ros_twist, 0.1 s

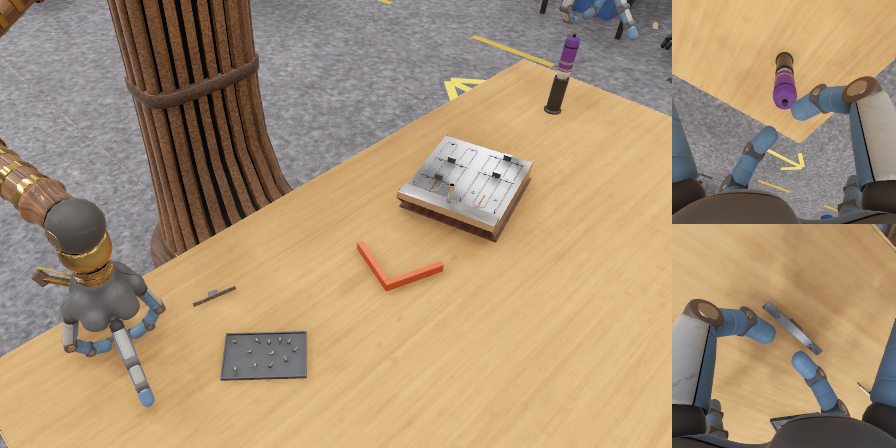R 554 -600 776, -1 -1 -100, 19 98 -1, 33, tips 0 -26 163, 146 0 158, 0 26 163, -146 0 157. L 651 681 1022, 0 0 -100, -15 -99 0, 29, tips 0 24 163, 146 0 157, 0 -24 163, -146 0 158. Base. Camera 1263 -748 1630, -53 51 -68, 69 73 0

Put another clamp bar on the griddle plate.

right_twist: {linear: {x: -0.021, y: -0.003, z: -0.023}, angular: {x: 0.00, y: 0.00, z: 0.00}}
right_gripper: {position: 0.033}
right_thumb: {thumb_x: 0.000, thumb_y: 0.000, thumb_z: 0.000}
right_index: {index_x: 0.000, index_y: 0.000, index_z: 0.000}
right_middle: {middle_x: 0.000, middle_y: 0.000, middle_z: 0.000}
right_ring: {ring_x: 0.000, ring_y: 0.000, ring_z: 0.000}
left_twist: {linear: {x: 0.000, y: 0.000, z: 0.000}, angular: {x: 0.00, y: 0.00, z: 0.00}}
left_gripper: {position: 0.029}
left_thumb: {thumb_x: 0.000, thumb_y: 0.000, thumb_z: 0.000}
left_index: {index_x: 0.000, index_y: 0.000, index_z: 0.000}
left_middle: {middle_x: 0.000, middle_y: 0.000, middle_z: 0.000}
left_ring: {ring_x: 0.000, ring_y: 0.000, ring_z: 0.000}
cmd_vel: {linear: {x: 0.000, y: 0.000}, angular: {z: 0.00}}
